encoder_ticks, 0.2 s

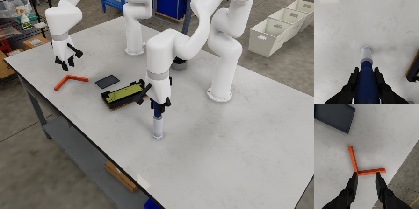R joints 51 15 -48 120 15 50 -116, 549 -289 135, 0 0 -100, 94 34 0, 40. L joints 17 -4 -12 131 -1 53 1, 487 295 172, -1 0 -100, -8 -100 0, 34. Camera 1011 800 818, -54 -52 -66, -70 72 0
2628,2222,1498,3415,2214,2621,732,40,2243,2005,1907,3536,2040,2655,2056,34

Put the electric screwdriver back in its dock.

2628,2223,1498,3414,2214,2621,732,40,2242,2007,1906,3534,2045,2658,2049,50
